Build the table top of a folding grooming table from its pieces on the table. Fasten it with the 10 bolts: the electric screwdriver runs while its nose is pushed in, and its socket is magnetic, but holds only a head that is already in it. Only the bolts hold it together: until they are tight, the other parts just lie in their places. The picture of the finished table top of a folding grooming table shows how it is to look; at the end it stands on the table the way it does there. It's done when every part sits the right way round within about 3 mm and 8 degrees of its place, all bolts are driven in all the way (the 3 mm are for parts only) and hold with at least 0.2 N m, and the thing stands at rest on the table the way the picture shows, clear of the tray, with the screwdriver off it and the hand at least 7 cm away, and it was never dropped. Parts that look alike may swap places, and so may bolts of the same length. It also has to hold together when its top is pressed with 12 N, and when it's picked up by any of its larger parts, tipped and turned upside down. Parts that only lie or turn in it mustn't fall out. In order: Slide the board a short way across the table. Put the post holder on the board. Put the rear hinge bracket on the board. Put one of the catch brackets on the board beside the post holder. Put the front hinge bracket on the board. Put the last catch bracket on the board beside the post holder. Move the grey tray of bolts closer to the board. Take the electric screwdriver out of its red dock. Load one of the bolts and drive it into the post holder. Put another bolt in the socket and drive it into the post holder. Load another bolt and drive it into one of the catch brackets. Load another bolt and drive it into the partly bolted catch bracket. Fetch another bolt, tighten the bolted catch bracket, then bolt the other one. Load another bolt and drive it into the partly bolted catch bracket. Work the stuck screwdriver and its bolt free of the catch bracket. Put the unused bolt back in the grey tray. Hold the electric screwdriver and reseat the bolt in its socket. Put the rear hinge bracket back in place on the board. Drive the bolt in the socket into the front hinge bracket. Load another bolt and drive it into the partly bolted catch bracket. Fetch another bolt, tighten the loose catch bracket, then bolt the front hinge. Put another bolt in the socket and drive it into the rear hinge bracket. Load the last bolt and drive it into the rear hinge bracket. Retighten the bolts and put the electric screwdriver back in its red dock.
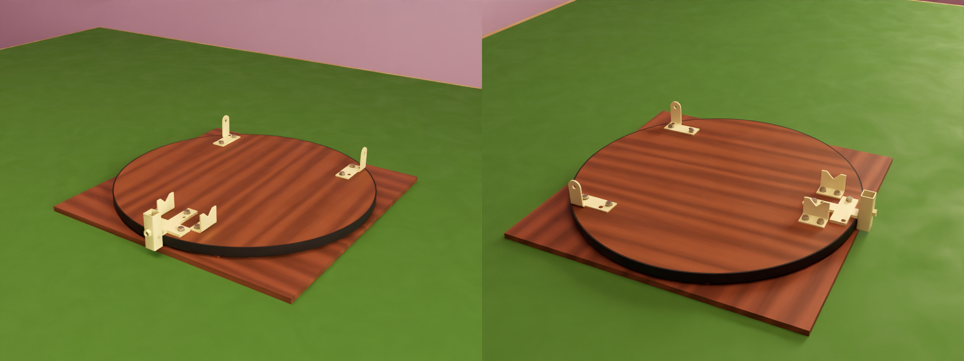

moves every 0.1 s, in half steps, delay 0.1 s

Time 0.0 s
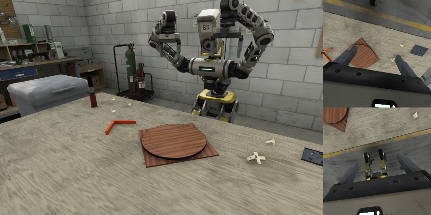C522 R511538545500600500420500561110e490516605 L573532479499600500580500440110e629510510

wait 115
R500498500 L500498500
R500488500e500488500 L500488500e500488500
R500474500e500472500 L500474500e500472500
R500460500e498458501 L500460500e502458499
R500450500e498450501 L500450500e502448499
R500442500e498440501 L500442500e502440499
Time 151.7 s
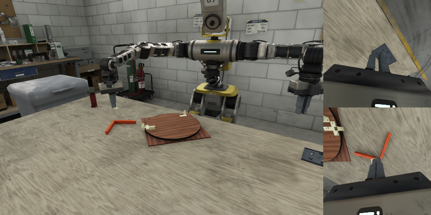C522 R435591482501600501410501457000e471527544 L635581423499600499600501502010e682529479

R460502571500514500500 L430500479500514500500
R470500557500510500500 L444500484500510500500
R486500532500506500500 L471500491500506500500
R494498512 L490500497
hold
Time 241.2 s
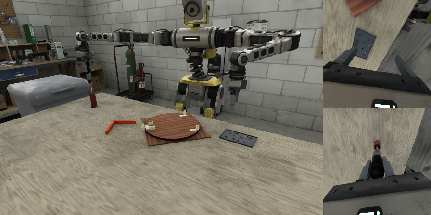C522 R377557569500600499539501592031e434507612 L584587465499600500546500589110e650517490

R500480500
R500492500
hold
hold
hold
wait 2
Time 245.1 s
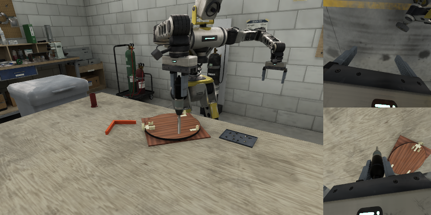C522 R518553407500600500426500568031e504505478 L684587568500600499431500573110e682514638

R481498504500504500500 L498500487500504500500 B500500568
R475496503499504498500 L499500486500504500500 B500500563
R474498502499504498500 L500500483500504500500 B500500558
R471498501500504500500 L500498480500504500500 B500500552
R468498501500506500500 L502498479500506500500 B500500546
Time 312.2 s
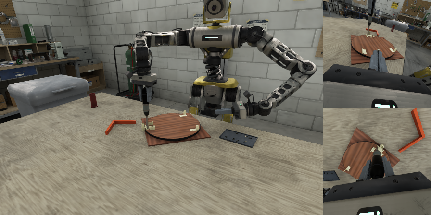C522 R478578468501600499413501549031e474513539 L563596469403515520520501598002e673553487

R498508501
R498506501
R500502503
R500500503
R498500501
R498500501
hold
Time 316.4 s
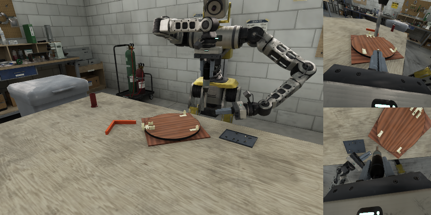C522 R552551468500600500413500550031e502496520 L563597469403515520520501598002e673554487

R547496500
R530498500
R514498499
hold
hold
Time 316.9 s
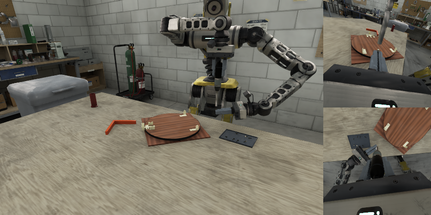C522 R564551468500600500413500550031e510496517 L563597469403515520520501598002e673554487

hold
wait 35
R501502502e498494501
R501508502
R498514501
R497518502
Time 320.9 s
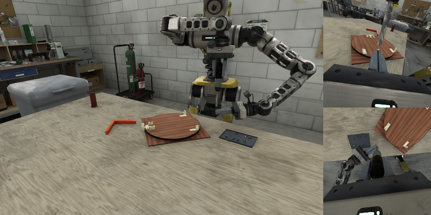C522 R564551469500600500413500550031e510496517 L563596469403515520520501598002e673553487

R498514501
R501512502
R501512502
R501512502
R500512500
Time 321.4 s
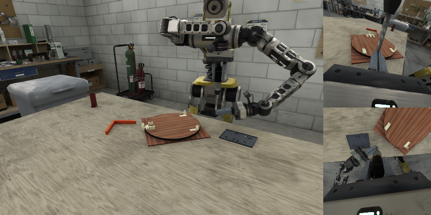C522 R563555469500600500413500550031e509498517 L563597469403515520520500598002e673553487

R500512500
hold
R500508503
R497504502
R498502501
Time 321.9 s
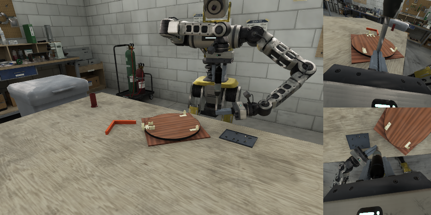C522 R564557469500600500413501550031e509498517 L563597469403516520520501598001e673553487

R500500500
R501498502
R501500502
hold
hold
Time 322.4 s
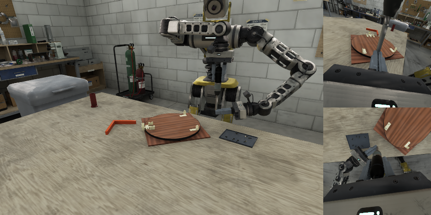C522 R564556469500600500413500550031e509498517 L563597469403515520520501598001e673553487

L500498500
hold
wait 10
L500498500501500502514
L500498500501500502506
L500498500500500500503
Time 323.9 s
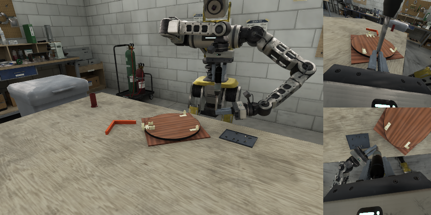C522 R564556469500600500413500550031e509498517 L563596469403514520520500598015e673553487

hold
hold
R500496500 L503502500
R497492500 L506500498500500500496
R490486500 L516500495500500500509
R477484499500500503500 L527502493500500497490
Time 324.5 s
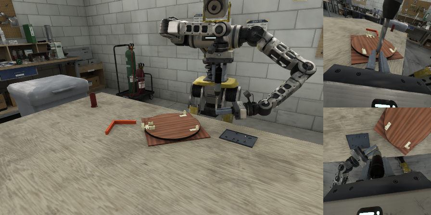C522 R564556469501600500413501549031e509498517 L563596469403515520520500598009e673553487

R453488500500500507500 L542510487500498490495
R440496499499500508500 L546510481497498480510
R421508501496500508500 L543518478497500465500
R411518503496500508500 L540522471496500454500
R407522501497500510500 L538526467494498445500
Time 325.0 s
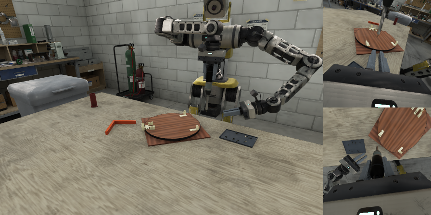C522 R551555469496600498413497549031e501497520 L573599465406529519520499598010e678545485

R408522500499500508500 L538528465492498441500
R408522500497500510500 L540528463491496440500
R407522501496500508500 L542528462492496439500
R407520501496500508500 L543526461492494439500
R408520500497500510500e462502530 L545526460491494437500
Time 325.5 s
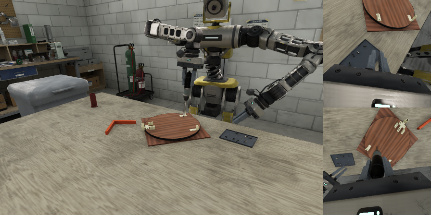C522 R526562469488599495413492550031e488499528 L584606456433573514516496599010e677531477

R407520498497500510500 L546524461490494438500
R407518498497500510500 L547522463488494439500
R414518501498500507500 L545520467490494443500
R427516501498500507500 L538516470492494451500
R449512498 L526510478494496465500
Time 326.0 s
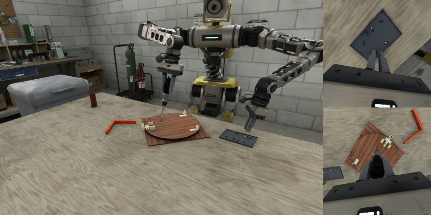C522 R501567469481598492414487550031e478501536 L596612446481598504509498600010e667529469

R470504500498500504500 L516506488495498479500
R487500499 L508502494497500490500
hold
hold
hold
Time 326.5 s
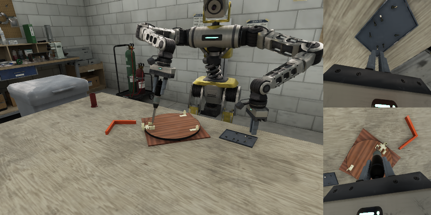C522 R493569469478597491415485550031e476502538 L600613442500600500507500600010e662530467

hold
hold
hold
hold
hold
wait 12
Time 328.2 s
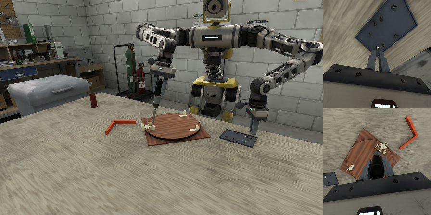C522 R493569469478597491415485550031e476502538 L600613442500600500507500600010e662530467

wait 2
R500500503 L500504500500498500500
R501504504 L500510500500496500500
R502510506 L500518500500494500500
R504518505 L500526500500494500500
R504524505 L499530498500496500503
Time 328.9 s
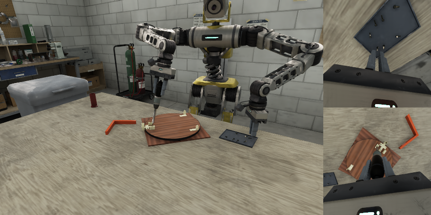C522 R494571470478597491415485550031e476502538 L600616442500600500504500600010e661531467

R502524503 L500524500500498500500
R500520503 L500514500500498500497
R501512502 L500508500
R501506502 L500504500500500500487
R500502500500500497500
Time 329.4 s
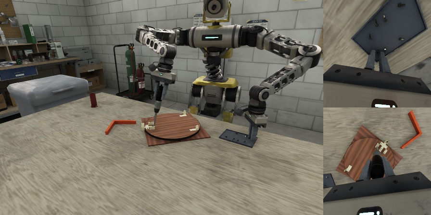C522 R494577471478597491415485550031e475505538 L600620442500600500502500600013e660533466

R493502498502500493500
R482500493505500486500
R475496489507500482500
R469494488509500479500
R467496489509500479500
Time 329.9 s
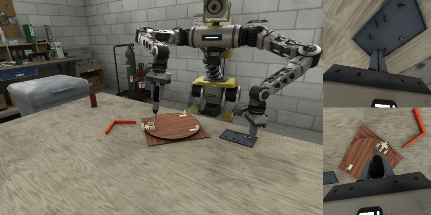C522 R490577469489599495413493549031e475507539 L600620442500600500502500600002e660533466

R473496490505500484500
R482498493503500490500
hold
hold
R500498500
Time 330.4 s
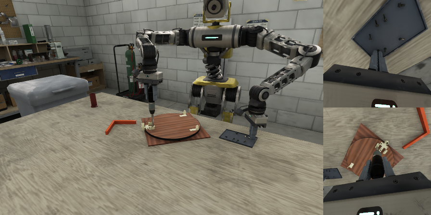C522 R485577467500600499413500549031e475510538 L600620442500600500502500600002e660533466

hold
hold
hold
hold
hold
hold
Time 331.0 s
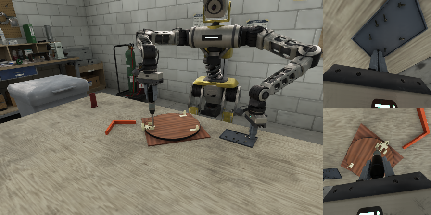C522 R485576467500600499413500549031e475510538 L600620442500600500502500600002e660533466

hold
hold
hold
hold
hold
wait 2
